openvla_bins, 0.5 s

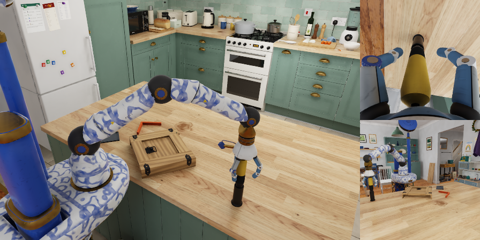R 248 210 1066, 1 87 49, 74 -34 59, 79, tips 0 -48 147, 41 24 146, -41 24 146. Base. Camera 868, 0 -87 -49

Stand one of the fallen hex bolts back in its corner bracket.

128 79 99 128 128 128 144 128 128 128 128 128 128 128 128 128 128 128 128
